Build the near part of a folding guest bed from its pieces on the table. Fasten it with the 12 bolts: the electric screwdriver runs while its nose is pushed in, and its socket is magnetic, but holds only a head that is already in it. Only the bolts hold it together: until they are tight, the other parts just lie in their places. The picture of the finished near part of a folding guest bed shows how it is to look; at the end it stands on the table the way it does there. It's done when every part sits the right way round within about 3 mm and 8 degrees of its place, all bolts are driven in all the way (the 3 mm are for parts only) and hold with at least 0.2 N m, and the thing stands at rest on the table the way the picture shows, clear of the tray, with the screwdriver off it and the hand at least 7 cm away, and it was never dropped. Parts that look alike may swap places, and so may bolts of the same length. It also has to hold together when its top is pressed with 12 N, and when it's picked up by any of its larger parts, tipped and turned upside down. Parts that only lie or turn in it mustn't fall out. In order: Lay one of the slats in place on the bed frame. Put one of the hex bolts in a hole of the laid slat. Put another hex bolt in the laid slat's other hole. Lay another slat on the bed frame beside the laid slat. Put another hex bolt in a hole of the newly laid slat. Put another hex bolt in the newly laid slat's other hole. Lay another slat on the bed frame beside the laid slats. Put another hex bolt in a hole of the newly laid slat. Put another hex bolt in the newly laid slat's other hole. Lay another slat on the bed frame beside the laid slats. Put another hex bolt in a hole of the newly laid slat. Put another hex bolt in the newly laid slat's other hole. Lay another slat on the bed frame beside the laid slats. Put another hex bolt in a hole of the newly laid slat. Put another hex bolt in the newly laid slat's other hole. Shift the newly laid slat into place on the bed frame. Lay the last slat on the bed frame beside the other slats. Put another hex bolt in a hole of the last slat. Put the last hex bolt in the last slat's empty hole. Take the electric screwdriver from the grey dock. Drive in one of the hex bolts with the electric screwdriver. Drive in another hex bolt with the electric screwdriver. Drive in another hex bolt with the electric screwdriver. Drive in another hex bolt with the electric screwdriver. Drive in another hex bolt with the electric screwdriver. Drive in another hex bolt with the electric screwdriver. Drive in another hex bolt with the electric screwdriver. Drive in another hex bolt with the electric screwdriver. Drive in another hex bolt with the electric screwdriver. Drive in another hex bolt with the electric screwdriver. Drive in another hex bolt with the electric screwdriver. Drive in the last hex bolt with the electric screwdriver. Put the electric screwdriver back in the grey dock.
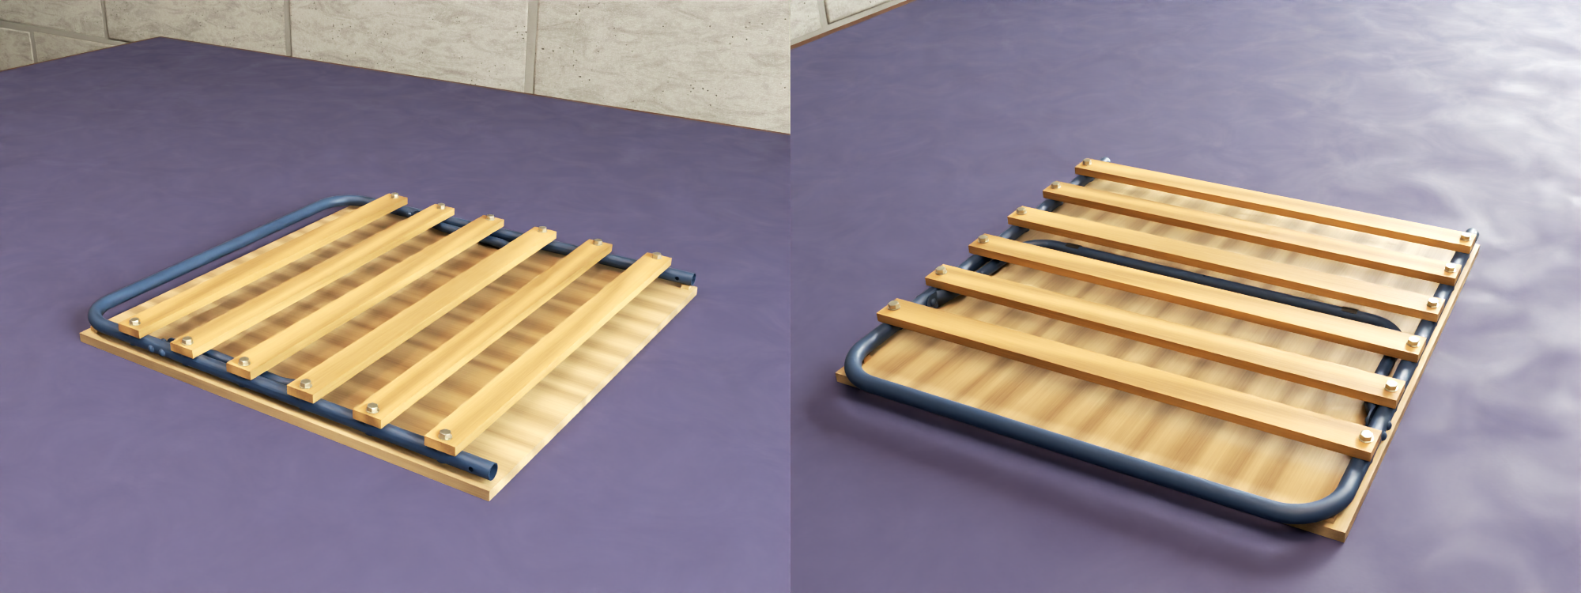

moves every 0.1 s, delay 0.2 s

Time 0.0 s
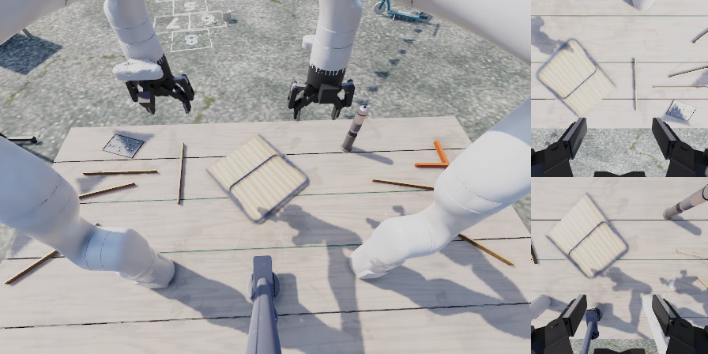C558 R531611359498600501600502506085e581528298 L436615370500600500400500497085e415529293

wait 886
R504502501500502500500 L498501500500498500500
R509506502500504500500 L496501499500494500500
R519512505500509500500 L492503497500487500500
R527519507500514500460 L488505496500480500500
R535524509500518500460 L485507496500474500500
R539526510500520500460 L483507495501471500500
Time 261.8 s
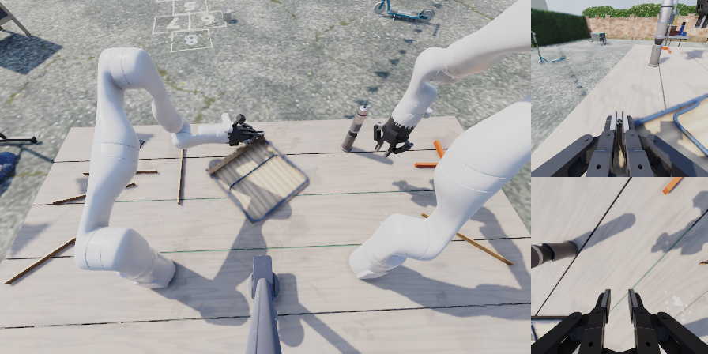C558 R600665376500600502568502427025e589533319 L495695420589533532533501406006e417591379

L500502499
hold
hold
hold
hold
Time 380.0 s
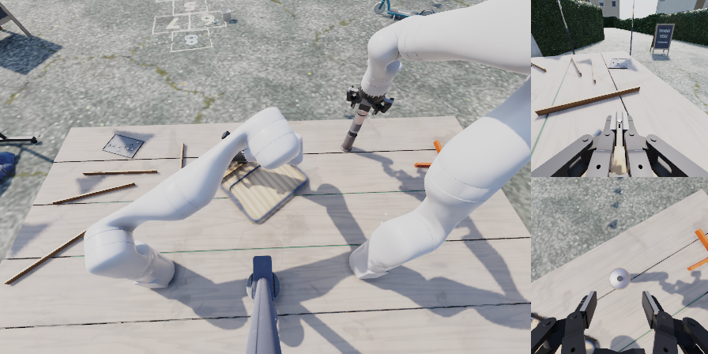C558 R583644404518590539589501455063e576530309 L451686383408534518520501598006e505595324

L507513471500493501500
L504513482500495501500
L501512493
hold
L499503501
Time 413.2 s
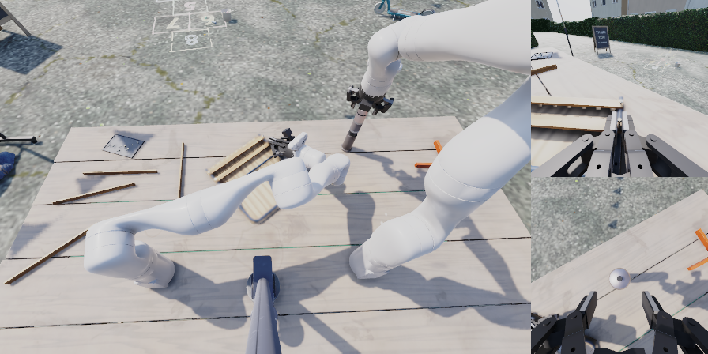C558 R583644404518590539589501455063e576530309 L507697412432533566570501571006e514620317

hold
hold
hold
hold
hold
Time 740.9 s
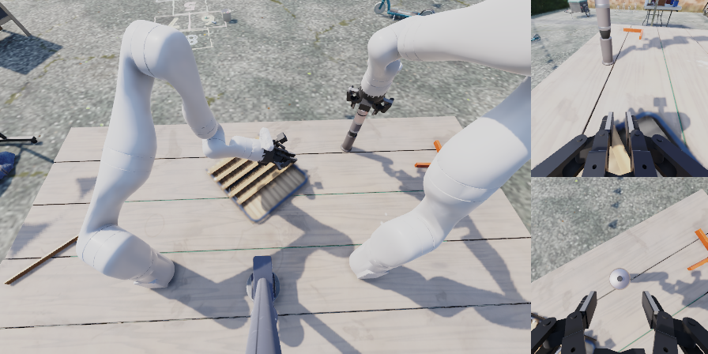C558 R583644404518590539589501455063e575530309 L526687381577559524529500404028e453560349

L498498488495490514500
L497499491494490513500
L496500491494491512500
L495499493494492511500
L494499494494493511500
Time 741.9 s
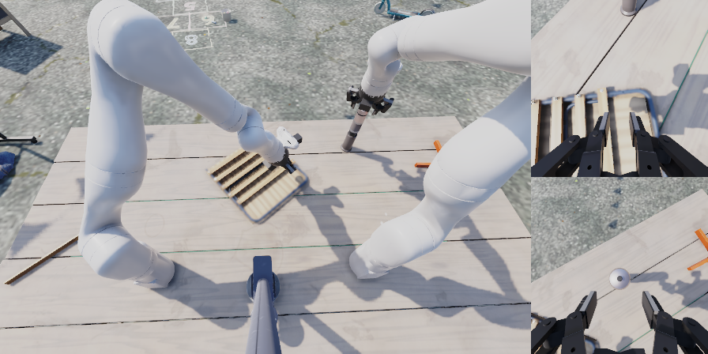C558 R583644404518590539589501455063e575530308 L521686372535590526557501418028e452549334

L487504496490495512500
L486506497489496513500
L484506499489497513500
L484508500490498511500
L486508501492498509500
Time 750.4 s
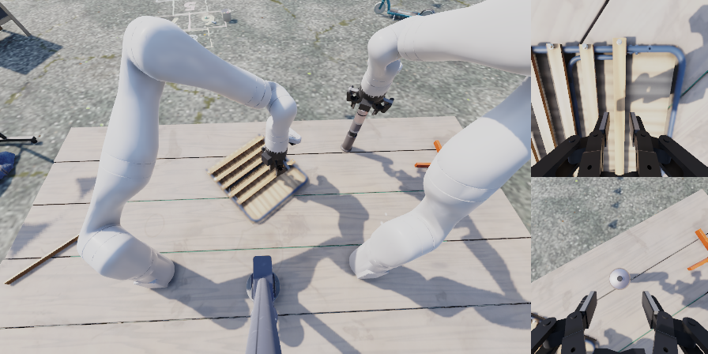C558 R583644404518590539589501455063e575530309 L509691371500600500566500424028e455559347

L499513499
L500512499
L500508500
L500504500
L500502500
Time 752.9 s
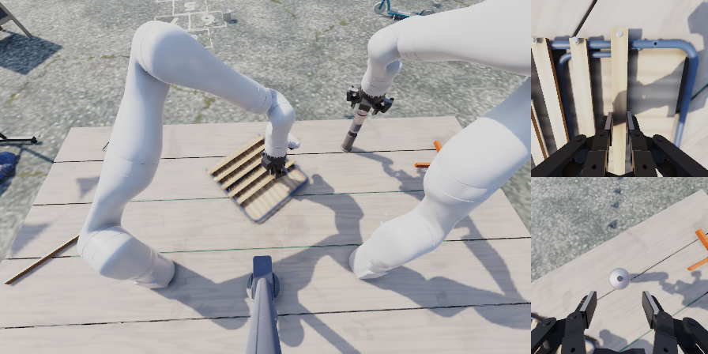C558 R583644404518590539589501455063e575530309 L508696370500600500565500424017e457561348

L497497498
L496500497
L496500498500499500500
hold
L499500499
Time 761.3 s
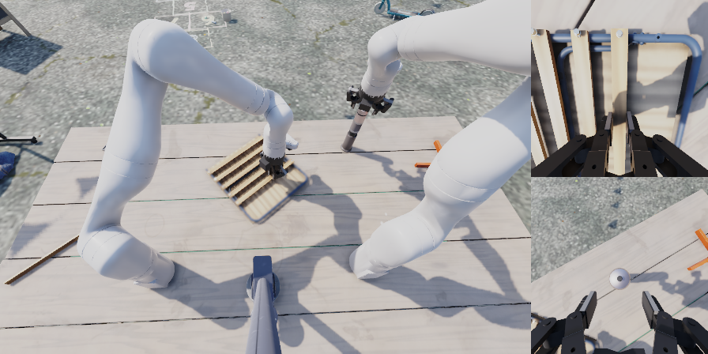C558 R583644404518590539589501455063e575530309 L507697369500600500566500425017e457561348

hold
hold
hold
hold
hold
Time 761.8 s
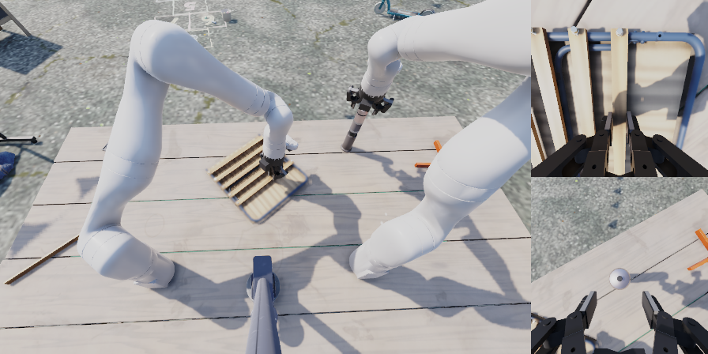C558 R583644404518590539589501455063e575530308 L507698369500600500566500425017e457561348

hold
hold
hold
hold
hold
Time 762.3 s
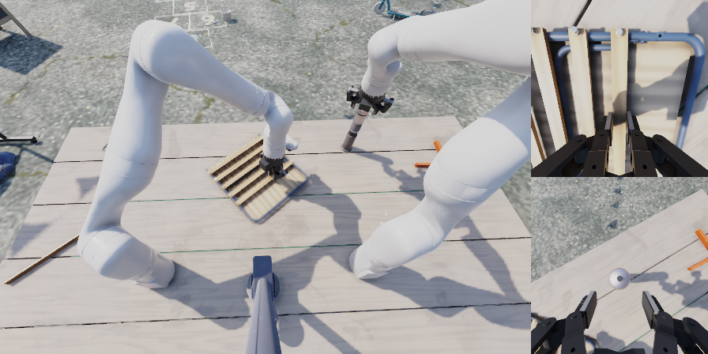C558 R583644404518590539589501455063e575530308 L507698369500600500566500425017e457561348

hold
hold
hold
hold
hold
hold
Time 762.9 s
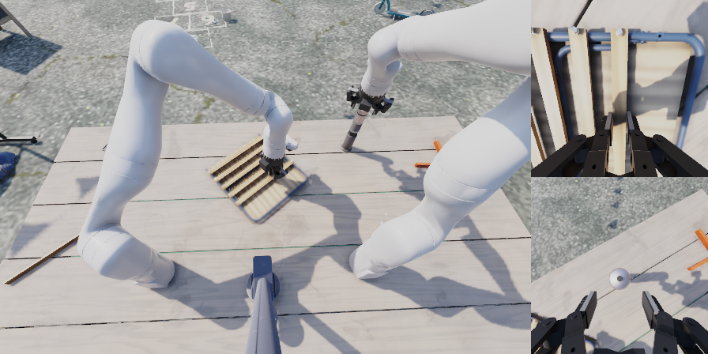C558 R583644404518590539589501455063e575530308 L507698369500600500566500425017e457561348

hold
hold
hold
hold
hold
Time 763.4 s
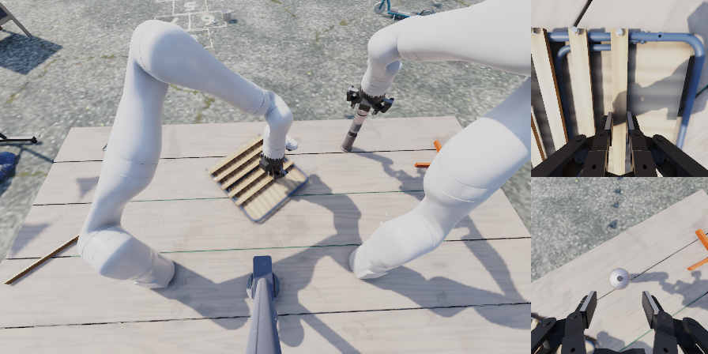C558 R583644404518590539589501455063e575530308 L507698369500600500566500425017e457561348

hold
hold
hold
hold
hold
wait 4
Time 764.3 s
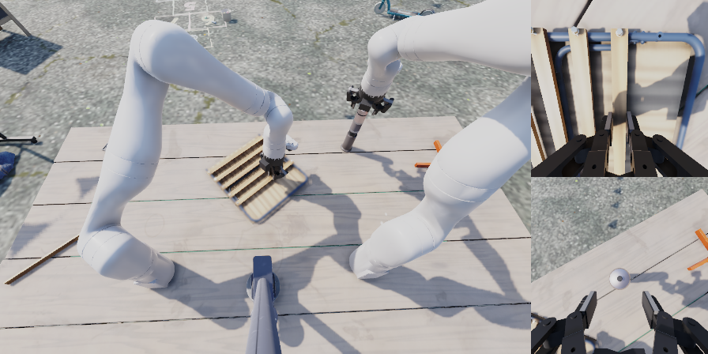C558 R583644404518590539589501455063e575530308 L507698369500600500566500425017e457561348

hold
hold
hold
hold
hold
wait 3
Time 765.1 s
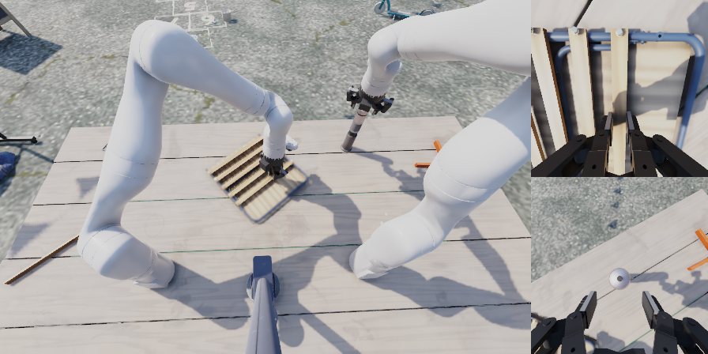C558 R583644404518590539589501455063e575530308 L507698369500600500566500425017e457561348

hold
hold
hold
hold
hold
hold
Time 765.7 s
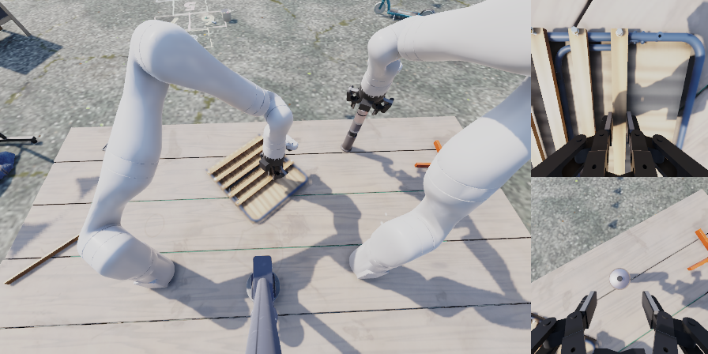C558 R583644404518590539589501455063e575530308 L507698369500600500566500425017e457561348

hold
hold
hold
hold
hold
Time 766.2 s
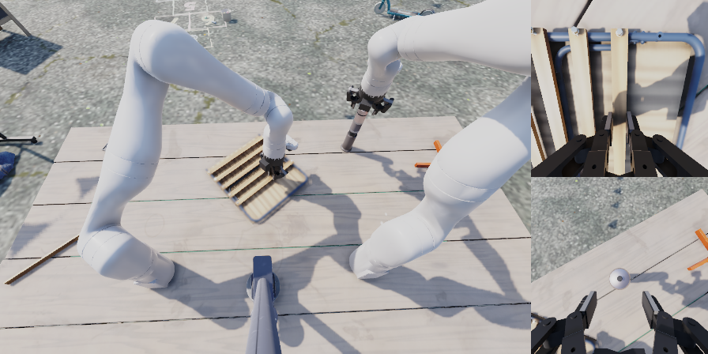C558 R583644404518590539589501455063e575530308 L507698369500600500566500425017e457561348

hold
hold
hold
hold
hold
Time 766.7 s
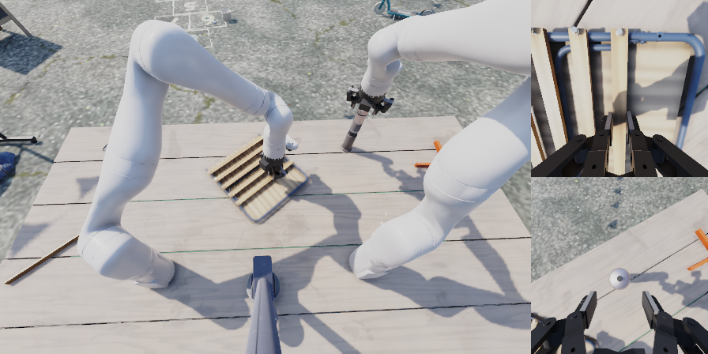C558 R583644404518590539589501455063e575530308 L507698369500600500566500425017e457561348

hold
hold
hold
hold
hold
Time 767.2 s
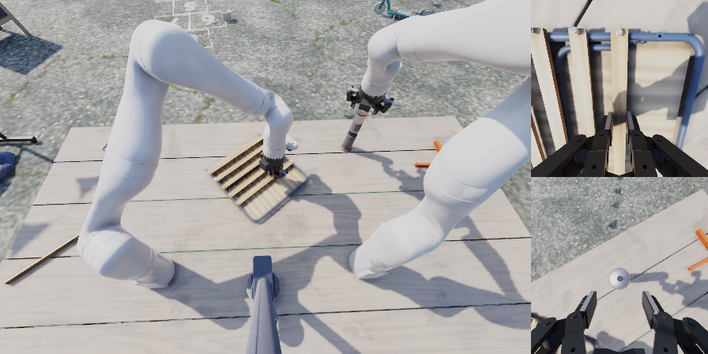C558 R583644404518590539589501455063e575530308 L507698369500600500566500425017e457561348

hold
hold
hold
hold
hold
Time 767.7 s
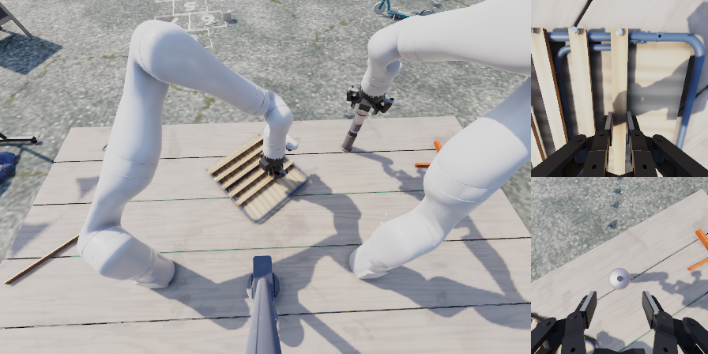C558 R583644404518590539589501455063e575530308 L507698369500600500566500425017e457561348

hold
hold
hold
hold
hold
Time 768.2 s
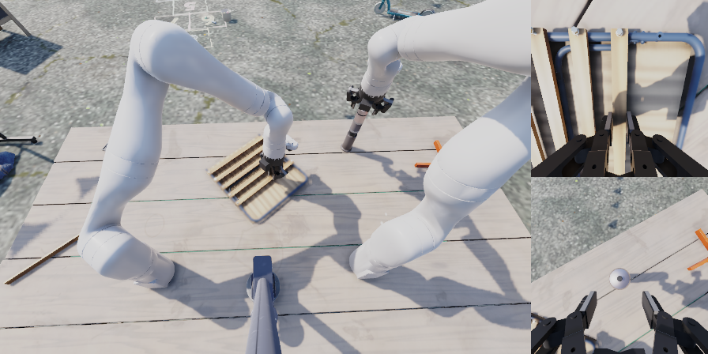C558 R583644404518590539589501455063e575530308 L507698369500600500566500425017e457561348

hold
hold
hold
hold
hold
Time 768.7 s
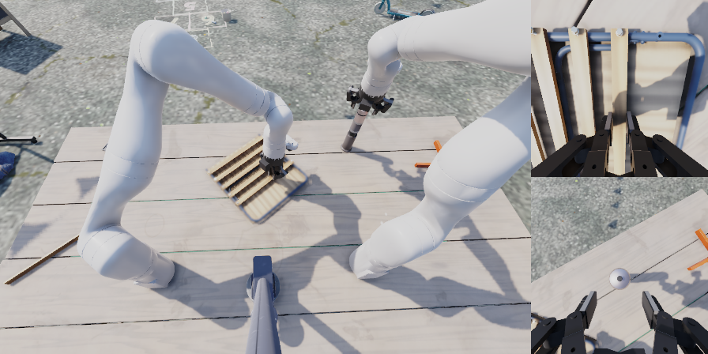C558 R583644404518590539589501455063e575530308 L507698369500600500566500425017e457561348

hold
hold
hold
hold
hold
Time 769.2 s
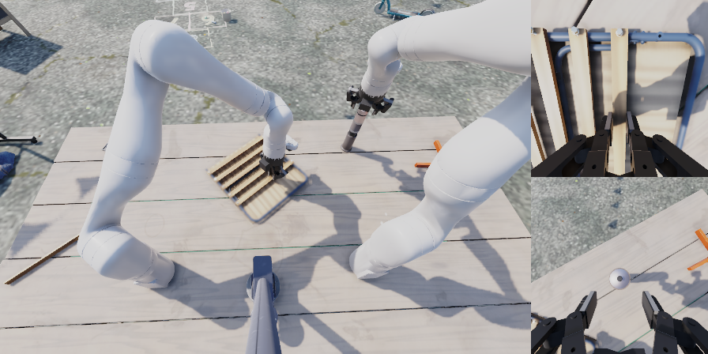C558 R583644404518590539589501455063e575530308 L507698369500600500566500425017e457561348

hold
hold
hold
hold
hold
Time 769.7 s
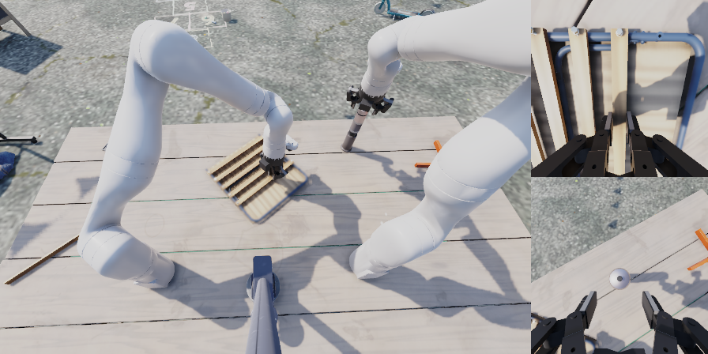C558 R583644404518590539589501455063e575530308 L507698369500600500566500425017e457561348

hold
hold
hold
hold
hold
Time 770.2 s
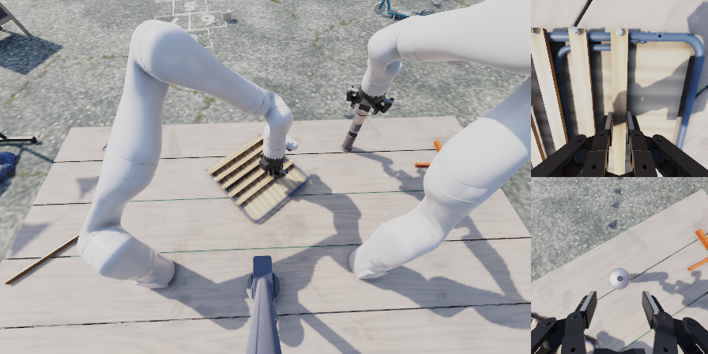C558 R583644404518590539589501455063e575530308 L507698369500600500566500425017e457561348

hold
L500500500500500500514
L500500500500500500508
hold
hold
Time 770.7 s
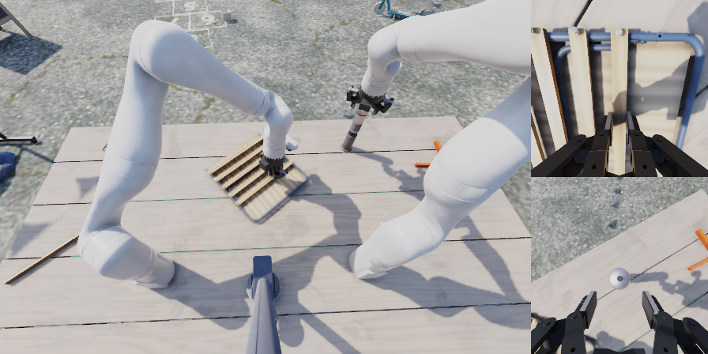C558 R583644404518590539589501455063e575530308 L507698369500600500566500425017e457561348

L500498500
L500493500
L498487501
L489484503
L477485505
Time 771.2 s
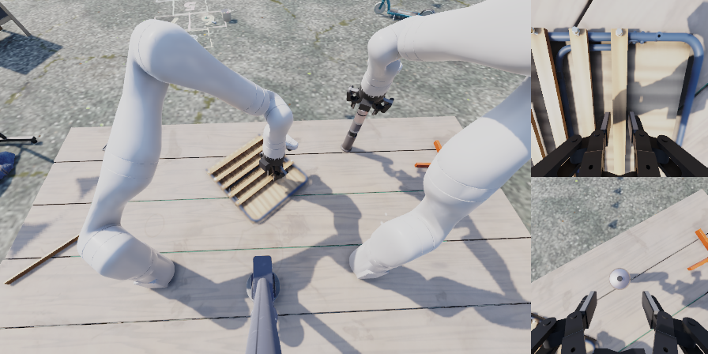C558 R583644404518590539589501455063e575530308 L507696369500600500566500425025e455560347

L465486508
L456488510
L450490511
L447492510500500500507
L447492509
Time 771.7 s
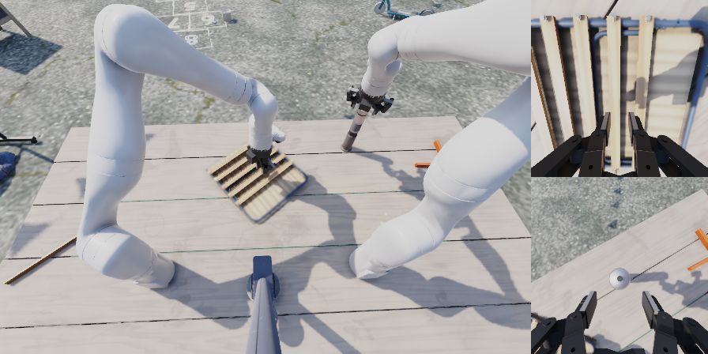C558 R583644404518590539589501455063e575530308 L491689373500600501566501425025e441552345

L447494508
L447494507
L446496505
L446496503
L445497500
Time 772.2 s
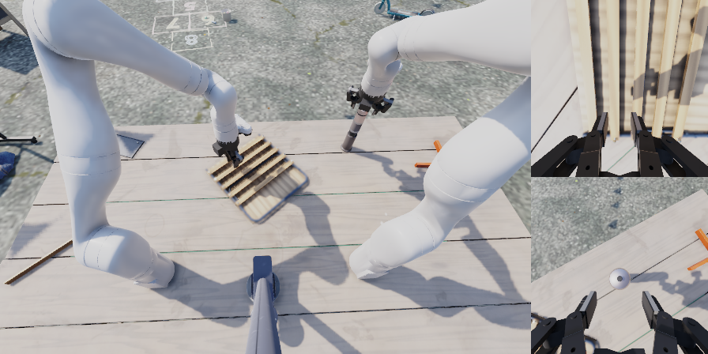C558 R583644404518590539589501455063e575530308 L463685377500600501566501425032e423546341

L445496499
L446496498
L447498497
L447500495e469497488
L446501492
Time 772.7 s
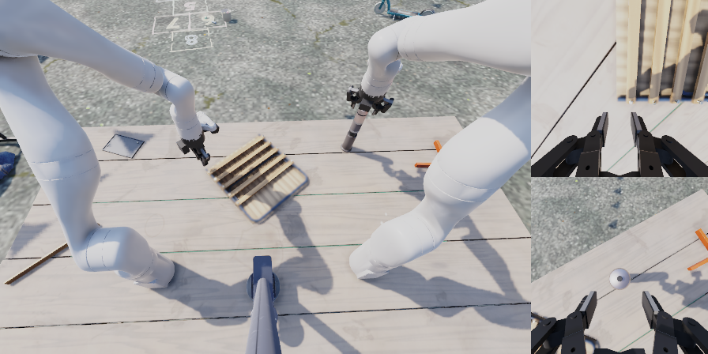C558 R583644404518590539589501455063e575530308 L435683377500600501566500425032e406542335

L446501490
L447501488
L448500487
L448499486
L448499484
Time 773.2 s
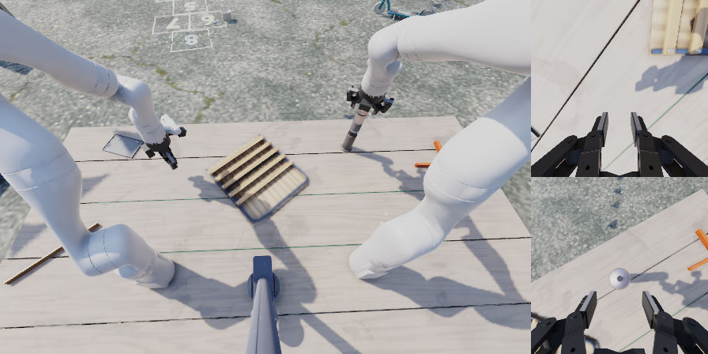C558 R583644404518590539589501455063e575530308 L407683372500600500566500425032e391541326

L448500481
L449501479
L449501477
L450501476
L452502475
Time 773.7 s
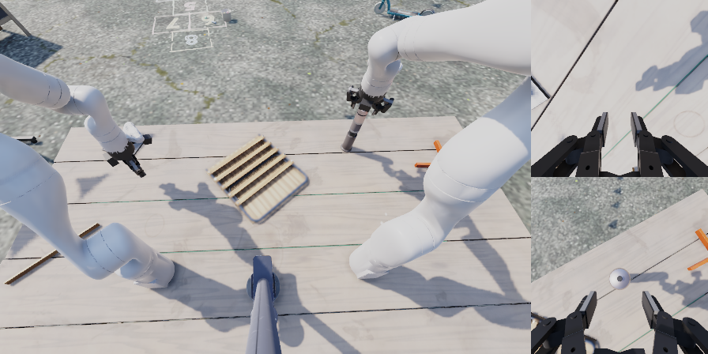C558 R583644404518590539589501455063e575530309 L380683362500600501566500425032e379540315

L454503474
L454504473
L455504473
L456504471
L458505469
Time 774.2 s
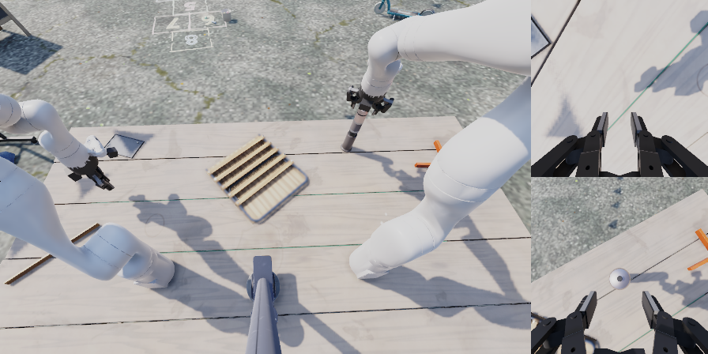C558 R583644404518590539589501455063e575530309 L355685349500600501566500425032e369542304

L458506468
L459507468
L460508468
L463510469
L469511474e481511482
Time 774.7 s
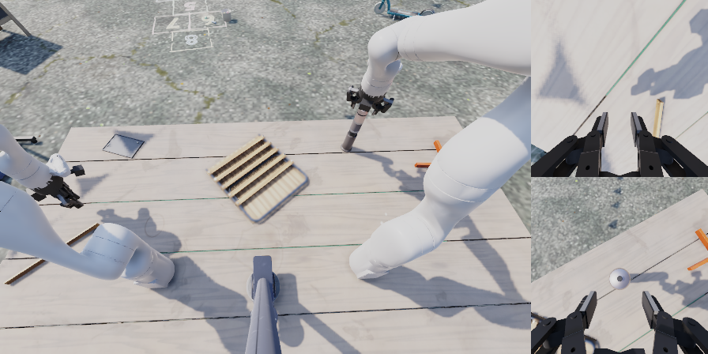C558 R583644404518590539589501455063e575530308 L333688333500600501566500425032e359545292

L477511480
L486510488500499501500
L493508493
L497505498
hold
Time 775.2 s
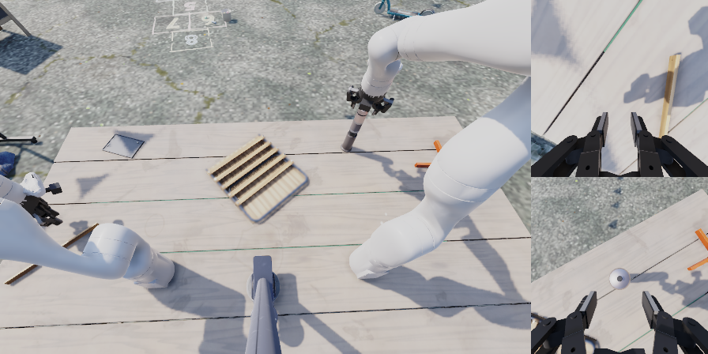C558 R583644404518590539589501455063e575530308 L321693322500600501566500425032e351550286

hold
hold
hold
hold
hold
hold
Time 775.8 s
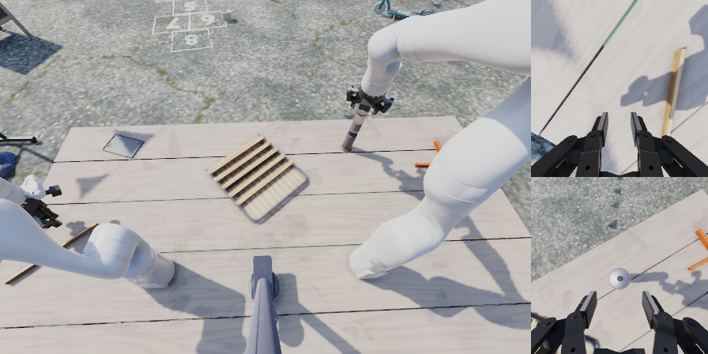C558 R583644404518590539589501455063e575530308 L320694322500600501567501425032e351550287

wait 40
L502500497
L505500492
L509500484
L514500477
L516499473
L516499474
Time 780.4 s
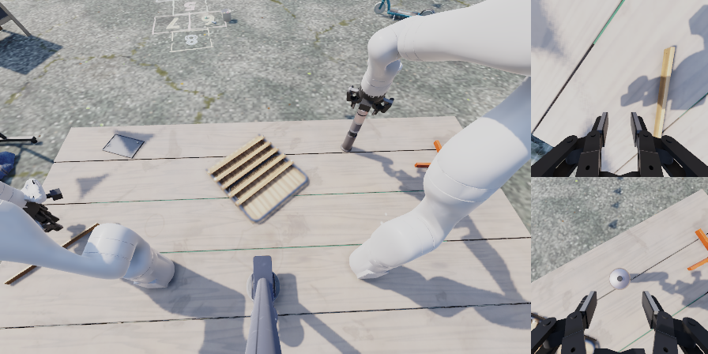C558 R583644404518590539589501455063e575530308 L324694316500600501567501425032e354548284

L512500479
L510503484
L505505490
L503510495
L501512498
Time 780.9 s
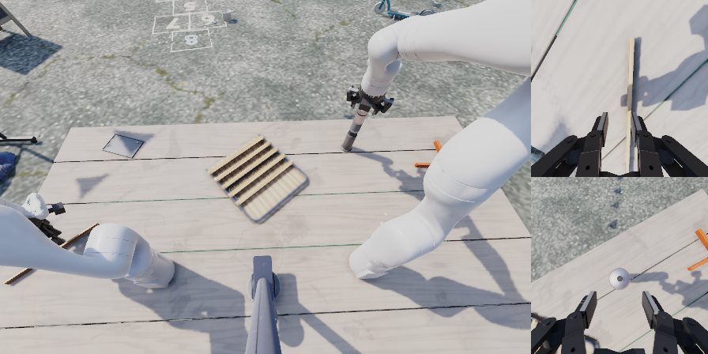C558 R583644404518590539589501455063e575530308 L330695306499600501567501425032e357546279

L500511500
L498507502
L496503504
L495500505
L495500505
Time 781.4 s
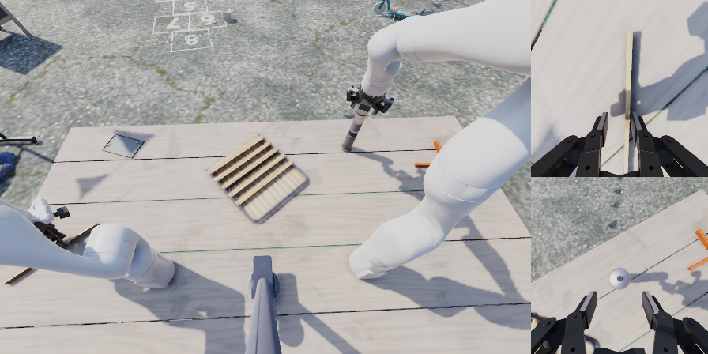C558 R583644404518590539589501455063e575530308 L329699306500600501567501425032e353549280

L497500504
L498500502
hold
hold
hold
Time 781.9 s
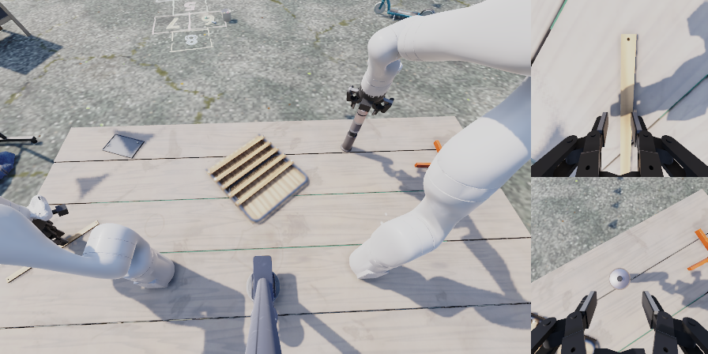C558 R583644404518590539589501455063e575530308 L328699307500600501567501425032e353549281

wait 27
L501500499
L503500497
L504500494
L504502494
L503503496
L502505498
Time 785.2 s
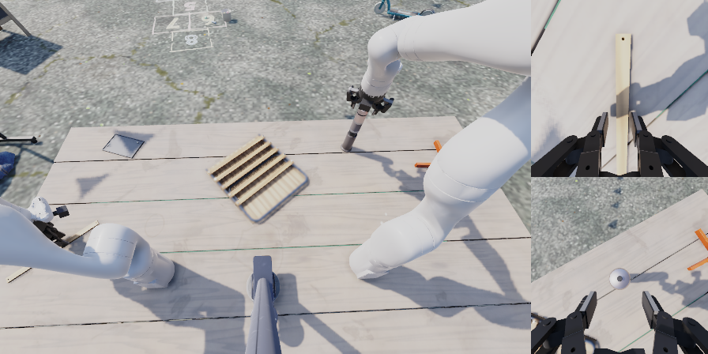C558 R583644404518590539589501455063e575530308 L329699306500600501567501425032e353549280

L501506500
L500505501
L500503501
hold
hold
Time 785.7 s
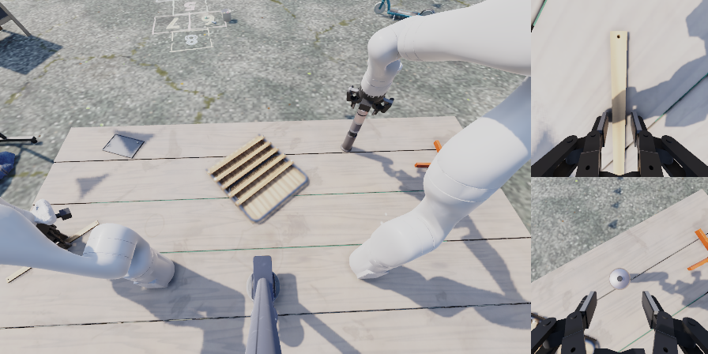C558 R583644404518590539589501455063e575530308 L330702305500600501567501425032e352550281

hold
L499500499500500500477
hold
L500500500
hold
hold
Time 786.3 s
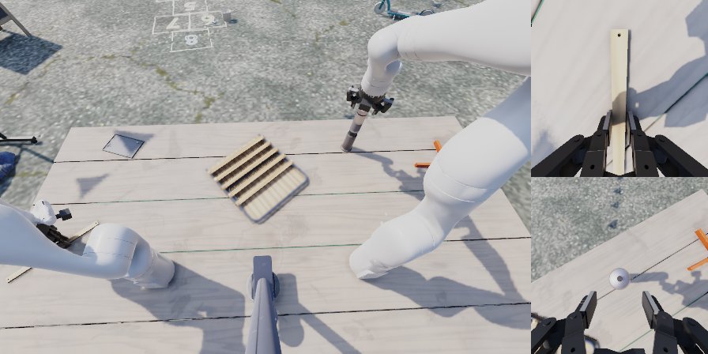C558 R583644404518590539589501455063e575530309 L330702305500600501567501425017e351550281

hold
L500500500
hold
hold
hold
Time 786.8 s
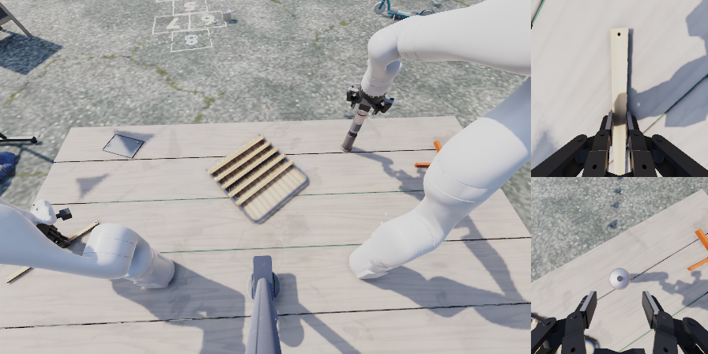C558 R583644404518590539589501455063e575530309 L330702305500600501566501425016e352550281

hold
hold
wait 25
L500498500
L501493501
L500501500
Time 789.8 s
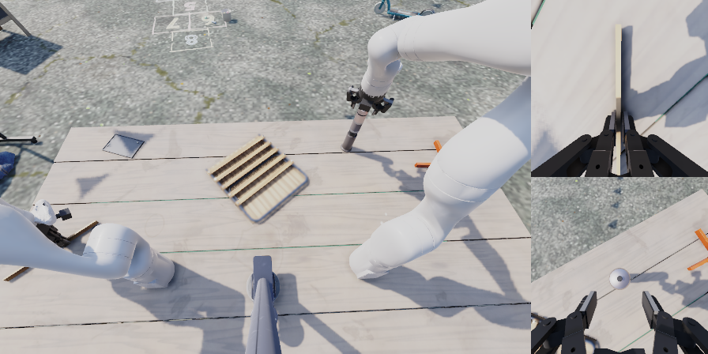C558 R583644404518590539589501455063e575530309 L330702305500600501567501425008e352550281

hold
hold
L500500500
hold
hold
